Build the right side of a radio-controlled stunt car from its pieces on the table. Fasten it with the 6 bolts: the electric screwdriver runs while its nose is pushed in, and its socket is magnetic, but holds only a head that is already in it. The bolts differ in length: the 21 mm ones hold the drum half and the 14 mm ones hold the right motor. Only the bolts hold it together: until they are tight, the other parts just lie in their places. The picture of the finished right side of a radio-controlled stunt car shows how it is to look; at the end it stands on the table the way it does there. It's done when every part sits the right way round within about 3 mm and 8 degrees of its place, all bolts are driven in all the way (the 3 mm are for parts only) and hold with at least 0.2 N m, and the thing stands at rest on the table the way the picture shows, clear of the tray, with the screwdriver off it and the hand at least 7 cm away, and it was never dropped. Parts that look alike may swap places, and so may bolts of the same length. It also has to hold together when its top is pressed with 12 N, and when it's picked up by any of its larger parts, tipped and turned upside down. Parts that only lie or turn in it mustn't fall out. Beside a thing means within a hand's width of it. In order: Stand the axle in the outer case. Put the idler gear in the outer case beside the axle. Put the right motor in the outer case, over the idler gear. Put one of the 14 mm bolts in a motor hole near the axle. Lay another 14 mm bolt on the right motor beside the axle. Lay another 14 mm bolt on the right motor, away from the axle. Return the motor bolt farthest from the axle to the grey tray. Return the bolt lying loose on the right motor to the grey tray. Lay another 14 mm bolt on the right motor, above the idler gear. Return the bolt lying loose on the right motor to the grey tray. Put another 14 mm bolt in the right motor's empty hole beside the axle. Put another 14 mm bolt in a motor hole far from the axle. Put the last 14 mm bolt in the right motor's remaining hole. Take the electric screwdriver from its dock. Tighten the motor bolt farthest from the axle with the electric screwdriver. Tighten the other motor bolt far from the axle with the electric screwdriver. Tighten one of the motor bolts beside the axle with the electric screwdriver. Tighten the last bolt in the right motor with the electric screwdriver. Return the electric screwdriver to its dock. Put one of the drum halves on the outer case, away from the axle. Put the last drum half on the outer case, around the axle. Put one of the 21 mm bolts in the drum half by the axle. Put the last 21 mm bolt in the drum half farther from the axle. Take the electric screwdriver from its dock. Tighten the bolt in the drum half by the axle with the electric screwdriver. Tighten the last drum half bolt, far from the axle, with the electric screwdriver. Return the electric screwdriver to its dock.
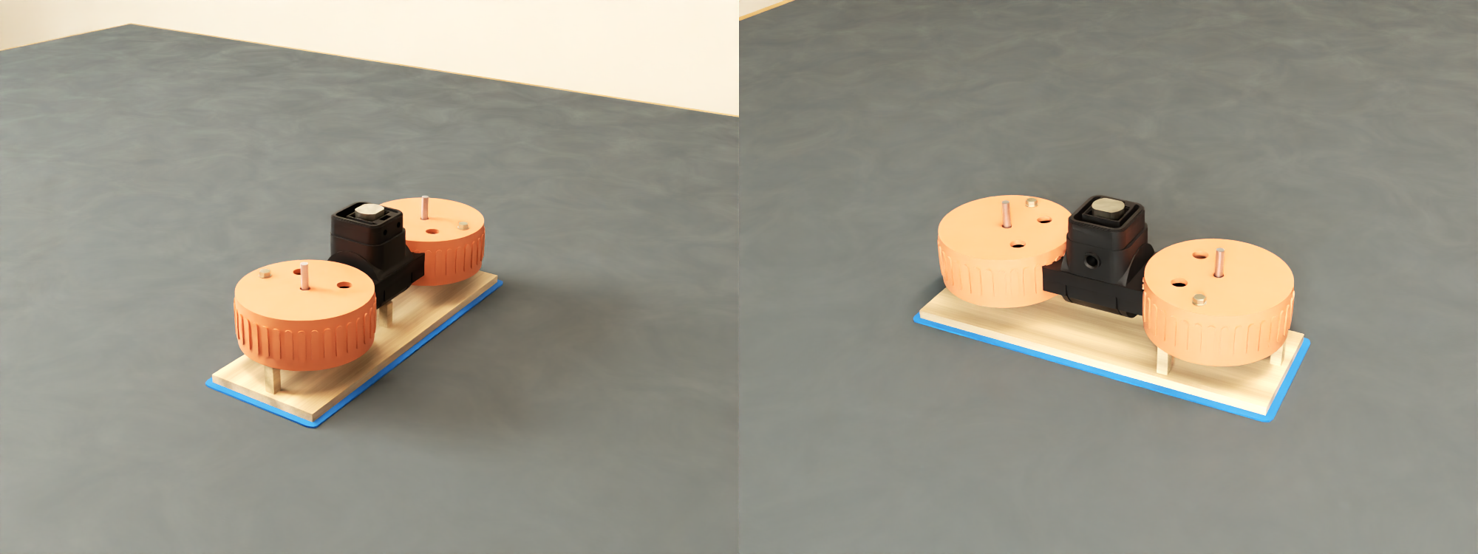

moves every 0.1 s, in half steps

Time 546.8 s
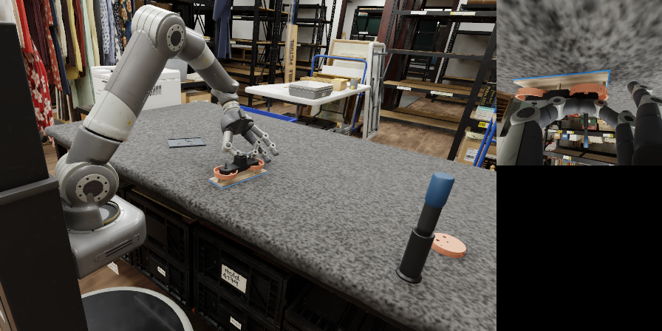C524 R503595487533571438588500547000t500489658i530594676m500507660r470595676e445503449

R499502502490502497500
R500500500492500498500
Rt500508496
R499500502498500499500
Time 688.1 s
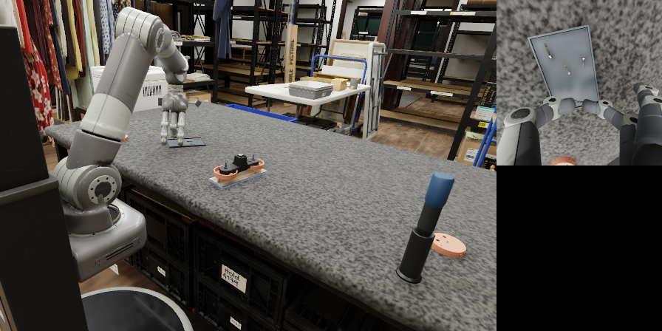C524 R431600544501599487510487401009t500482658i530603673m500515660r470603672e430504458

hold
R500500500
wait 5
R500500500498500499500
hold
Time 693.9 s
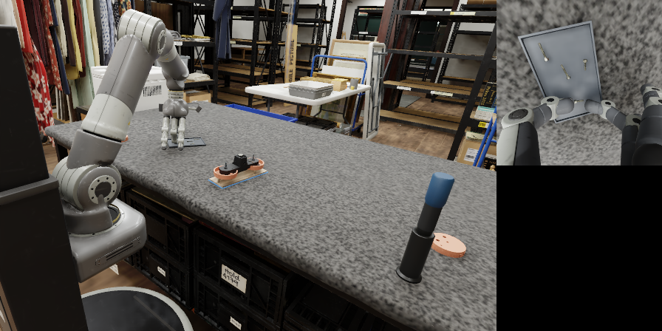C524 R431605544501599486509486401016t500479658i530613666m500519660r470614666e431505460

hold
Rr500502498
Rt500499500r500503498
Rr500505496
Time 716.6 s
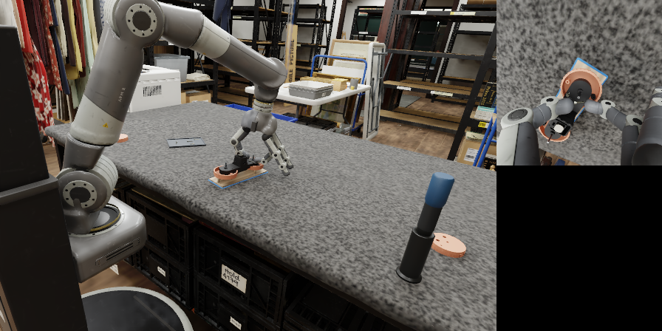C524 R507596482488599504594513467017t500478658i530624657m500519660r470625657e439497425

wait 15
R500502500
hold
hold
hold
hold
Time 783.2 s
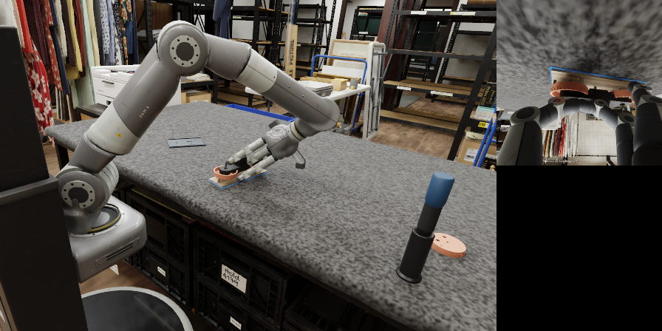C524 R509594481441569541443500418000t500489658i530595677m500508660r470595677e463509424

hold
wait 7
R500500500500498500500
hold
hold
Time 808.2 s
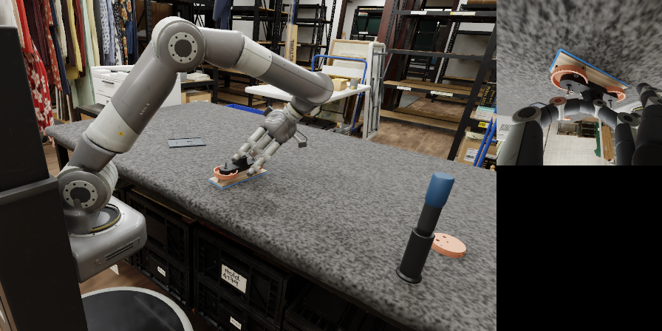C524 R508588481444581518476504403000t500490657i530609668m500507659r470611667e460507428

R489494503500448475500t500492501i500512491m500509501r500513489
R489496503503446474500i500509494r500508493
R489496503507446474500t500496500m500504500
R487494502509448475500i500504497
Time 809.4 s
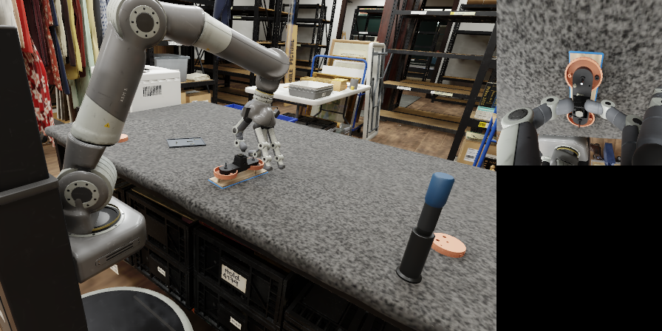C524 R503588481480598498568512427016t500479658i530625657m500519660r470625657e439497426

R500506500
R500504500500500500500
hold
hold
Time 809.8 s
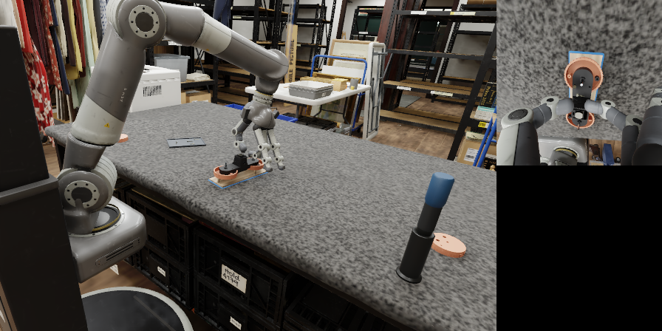C524 R503589481480598498568512428016t500479658i530625657m500519660r470625657e439497426

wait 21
R500504500
R500508500
R500512500
R500516500
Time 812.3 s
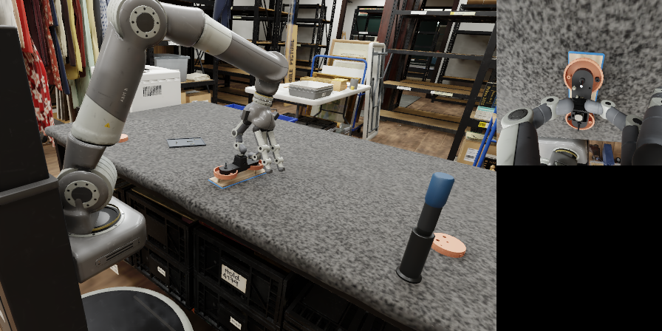C524 R502591481480598498568512428016t500479658i530625657m500519660r470625657e440497427

R500516500
R500514500
R499510497e504500493
R499508497
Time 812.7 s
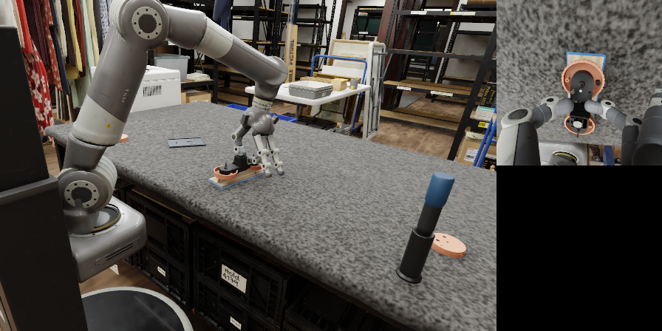C524 R502594481480598498568512428016t500479658i530625657m500519660r470625657e441498426

R500508500
R499506502
R498502499
R498502499
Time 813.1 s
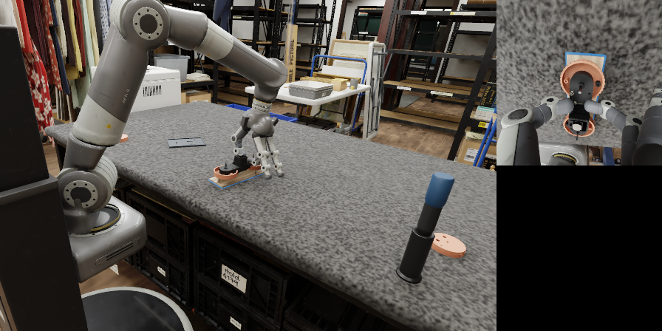C524 R502595481480598498568512428016t500479658i530625657m500519660r470625657e441498426

hold
R500502500m500501501
hold
hold
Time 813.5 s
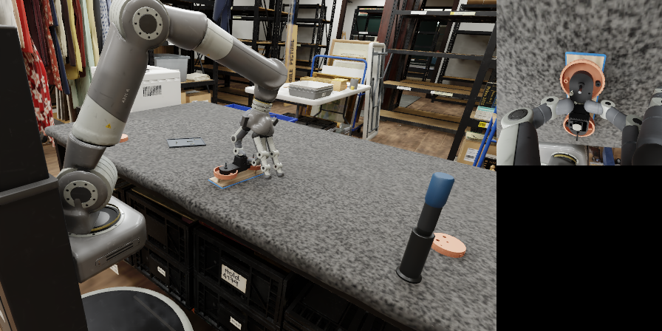C524 R502595481480598498568512428016t500479658i530625657m500518659r470625657e441498426

hold
Rt500499501
Rm500502502
hold
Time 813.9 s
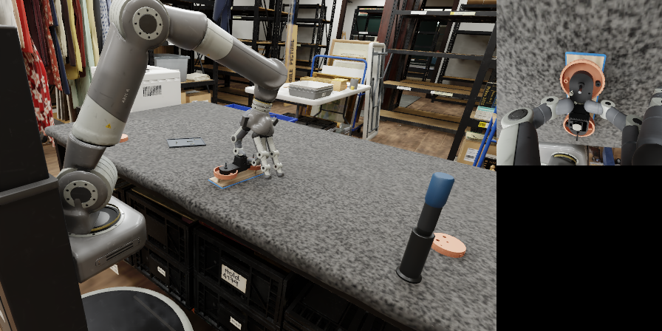C524 R502595481480598498568512428016t500479658i530625657m500518659r470625657e441498426

hold
hold
hold
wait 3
Rm500503502
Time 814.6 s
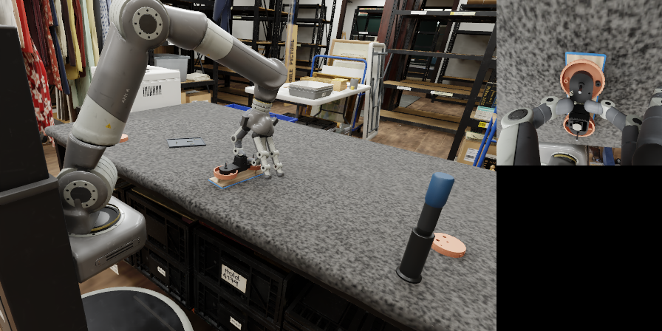C524 R502595481480598498568512428017t500478658i530625657m500519660r470625657e441498426

hold
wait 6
Rt500500499
Rm500504502
hold
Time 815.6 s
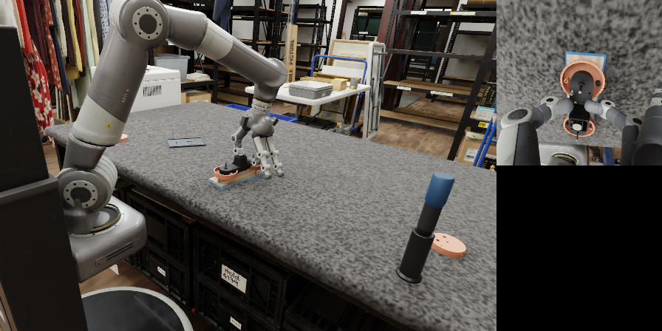C524 R502595481480598498568512428017t500479657i530625657m500519660r470625657e441498426

hold
hold
hold
Rt500500501
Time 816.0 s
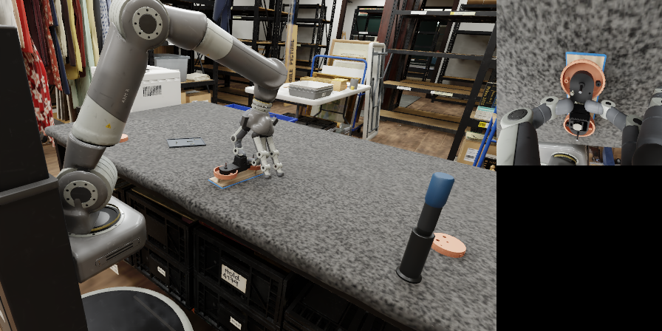C524 R502595481480598498568512428017t500479657i530625657m500519660r470625657e441498426

hold
Rm500503503
hold
hold
Rm500503502
hold
hold
hold
Rt500501500
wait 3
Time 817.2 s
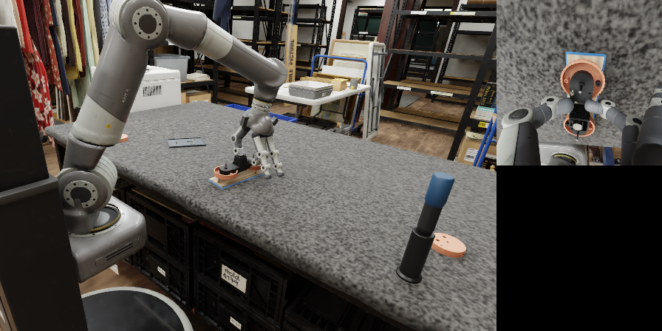C524 R502595481480598498568512428017t500479657i530625657m500519660r470625657e441498426

hold
Rt500500499
hold
hold
Rt500499500
Rm500504501
hold
hold
hold
Rm500503502
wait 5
R501502498503500499500m500502503
hold
R500502500504500497500
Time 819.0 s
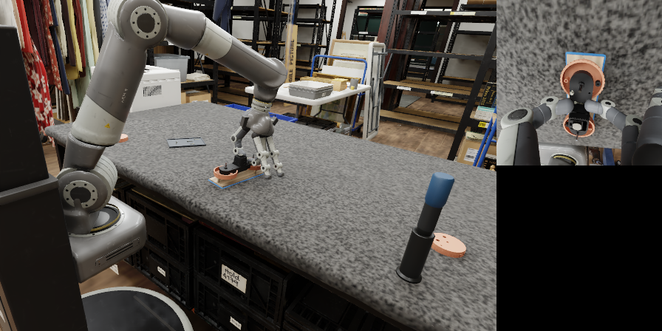C524 R502595481481598499568512428017t500479657i530625657m500519660r470625657e440497426

R498504499504502497500
R498504499504502497500m500503502
R500504500504502497500
hold
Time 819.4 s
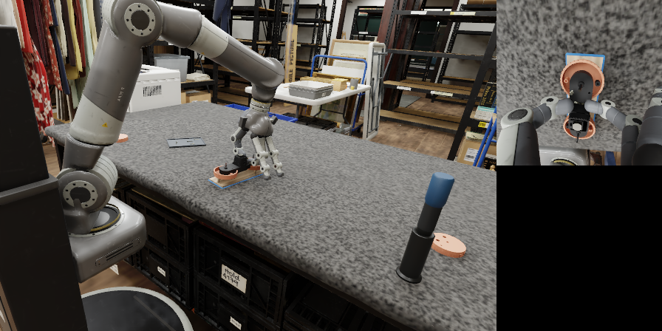C524 R502595481484599502567513427017t500479657i530625657m500519661r470625657e438496425

R500504500501500498500
Rm500503501
hold
hold
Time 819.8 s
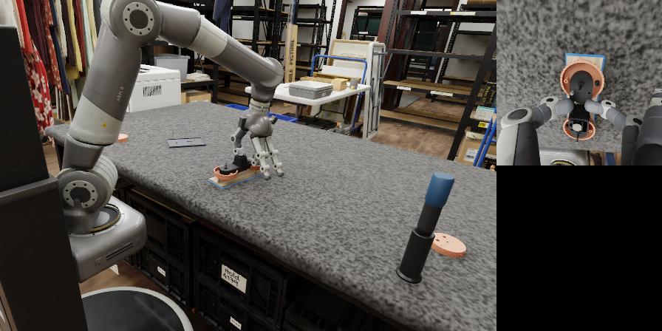C524 R502595481485599502567512427017t500479657i530625657m500519660r470625657e437496425

hold
hold
hold
Rm500502502
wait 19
Rm500502501
hold
hold
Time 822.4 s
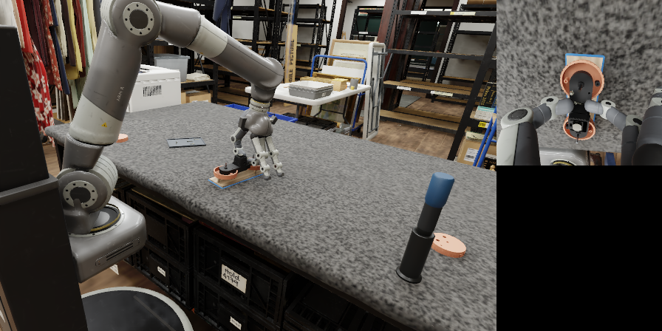C524 R502595481485599502567512427017t500479657i530625657m500519660r470625657e437496425

hold
hold
hold
hold
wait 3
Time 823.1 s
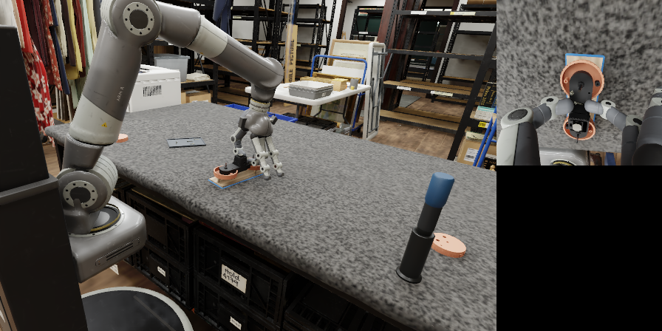C524 R502595481485599502567512427017t500479657i530625657m500519660r470625657e437496425

hold
hold
Rm500502502
hold
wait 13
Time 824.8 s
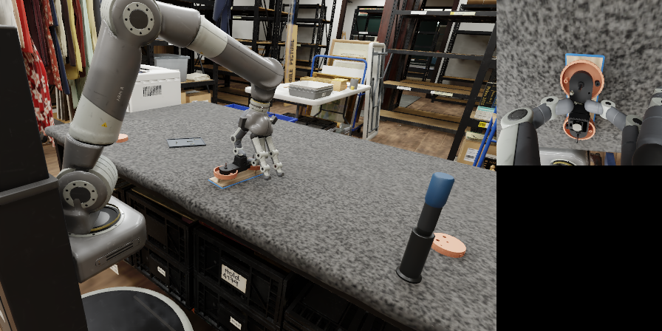C524 R502595481485599502567512427017t500479657i530625657m500519660r470625657e437496425

R498502499498500499500
R497502501496500498500
R499502502495500497500m500503501
R499504502496500498500
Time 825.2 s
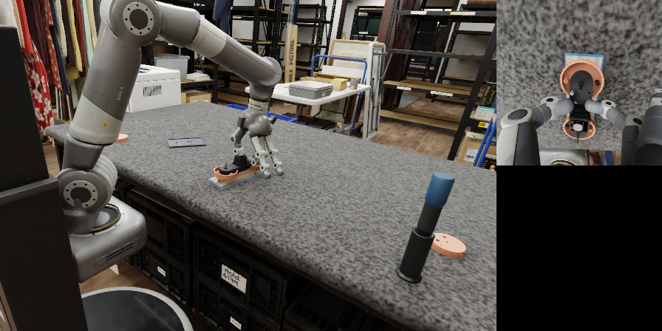C524 R502595481486599499567509427018t500479657i530625657m500520660r470625657e437496425

R500504500496500498500m500502501
hold
R500502500500500500500
hold
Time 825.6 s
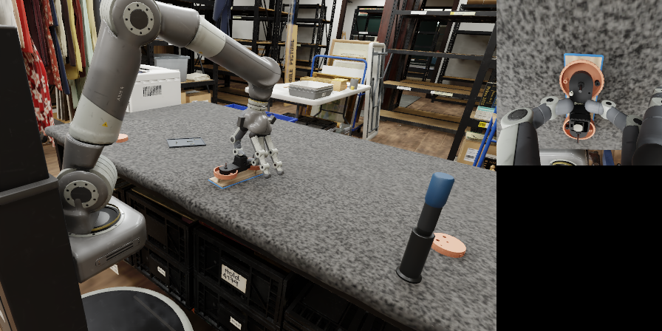C524 R502596481487599498568507427018t500479657i530625657m500520660r470625657e437496425

Rm500501501
hold
hold
hold
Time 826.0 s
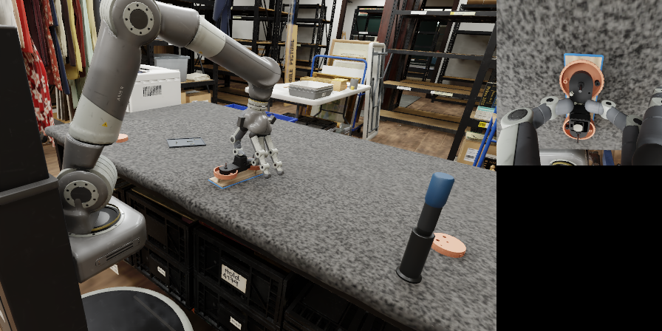C524 R502596481487599498568507427018t500479657i530625657m500520660r470625657e437496425

hold
hold
hold
hold
Rm500500501
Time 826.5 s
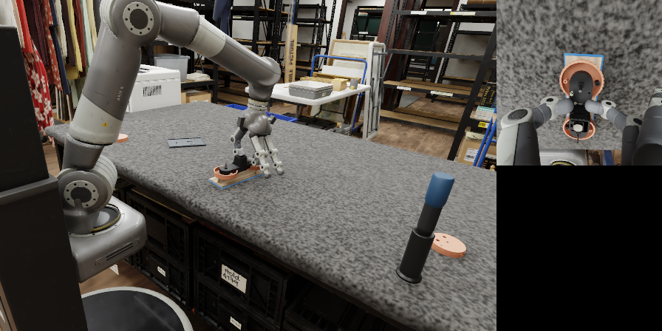C524 R502596481487599498568507427018t500479657i530625657m500520660r470625657e437496425

hold
hold
hold
hold
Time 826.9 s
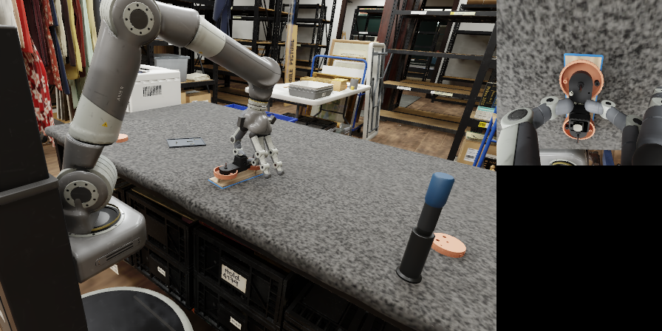C524 R502596481487599498568507427017t500479657i530625657m500519660r470625657e437496425

hold
hold
hold
hold
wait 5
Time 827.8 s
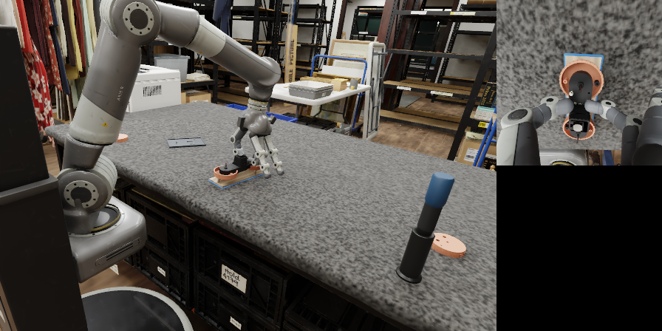C524 R502596481487599498568507427017t500479657i530625657m500519660r470625657e437496425

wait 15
Rm500500501
hold
hold
hold
hold
hold
hold
hold
hold
hold
hold
Rt500501500m500498500
Rt500505501m500495500
Rm500495500
Rm500495500
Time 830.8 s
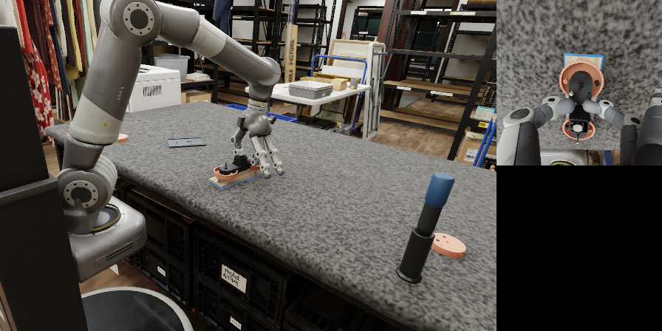C524 R502596481487599498568508427010t500482658i530625657m500515660r470625657e437496425

Rt500504500m500495500
Rt500500498i500499501m500497498r500498501
R498502499t500502497i500495504m500496497r500493506
Ri500492507r500493506
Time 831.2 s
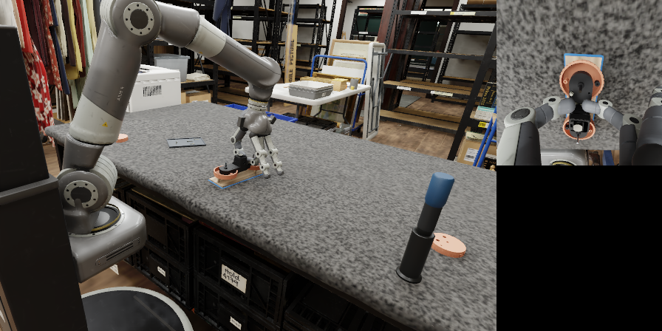C524 R502596481487599498568508427010t500481658i530623658m500515660r470622659e437496425

Rt500504498i500492506m500495498r500492506
Ri500492506r500492506
Ri500494505r500492506
Ri500492505r500492505
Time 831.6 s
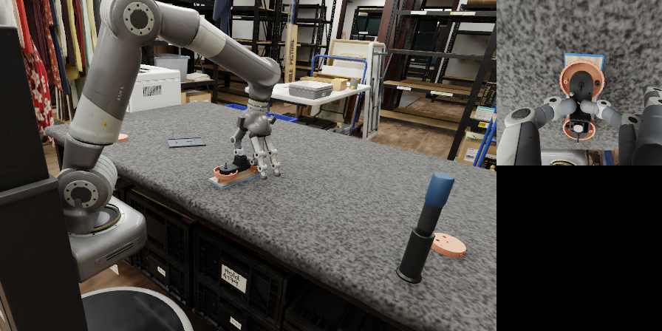C524 R502596481487599499568508427004t500484657i530614666m500511658r470613666e437496425

Ri500494504m500498500r500492505
Ri500497502r500493504
Rt500502500i500496502m500498500
Ri500497501
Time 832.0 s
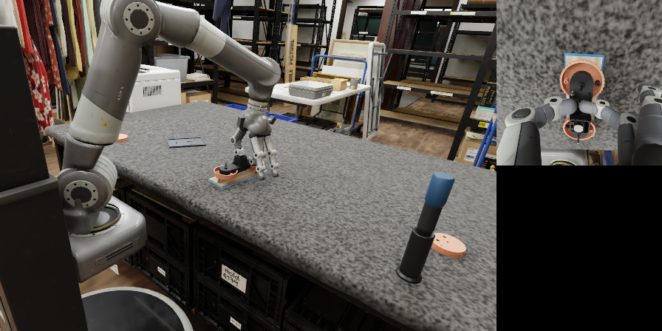C524 R502596481487599498568508427002t500484657i530607670m500509658r470604672e437496425

Rt500502500i500498501
Rt500503500i500497501m500498500
hold
Ri500498501
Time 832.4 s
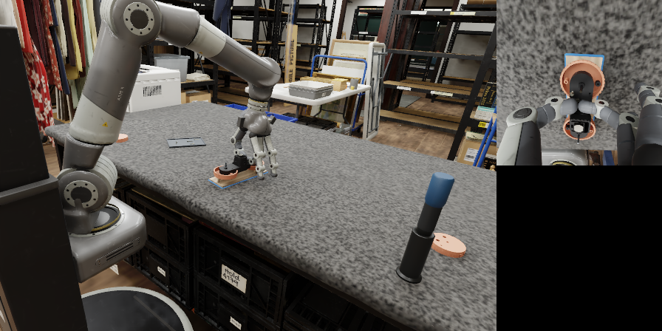C524 R502596481487599498567508427000t500486657i530603672m500508659r470603672e437496425

Rt500503499m500498499
hold
Rm500498499
hold
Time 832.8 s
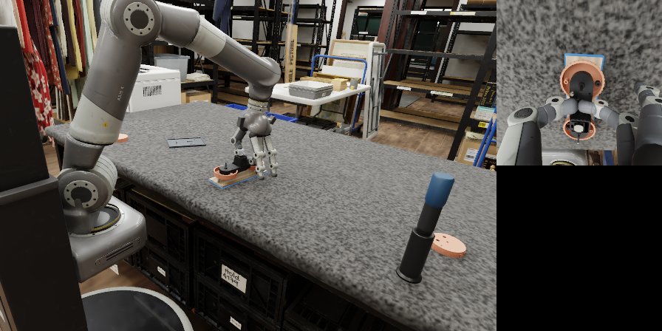C524 R502596481487599498567508427000t500487657i530603672m500508659r470603672e437496425

hold
hold
hold
hold
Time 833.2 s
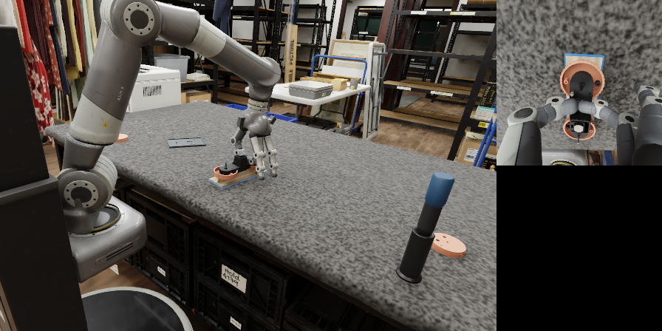C524 R502596481487599498567508427000t500487657i530603672m500508658r470603672e437496425

hold
hold
hold
hold
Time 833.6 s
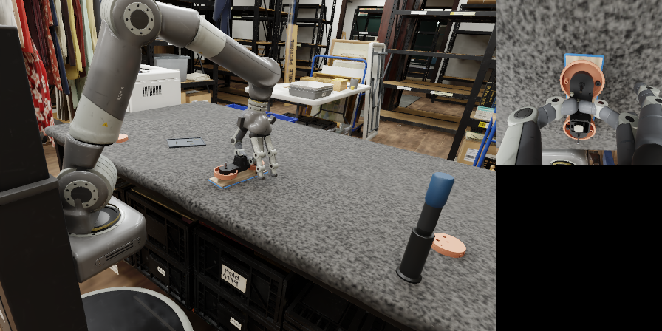C524 R502596481487599498567508427000t500487657i530603672m500508658r470603672e437496425

hold
hold
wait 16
R501500498500498500500
R501498498
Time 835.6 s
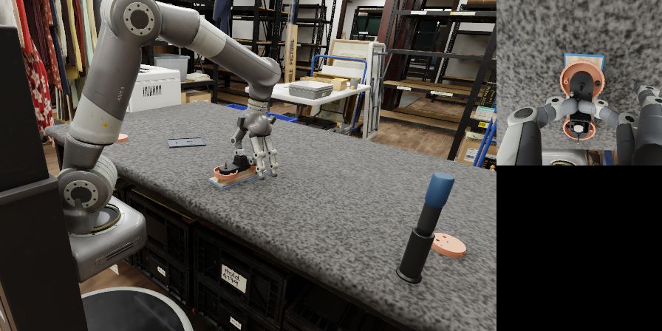C524 R502596481487599498568508427000t500487657i530603672m500508658r470603672e437496426

R501498498501496498500
R501498498501494498500
R500498500501492498500m500498499
R503498499503488499500t500502499
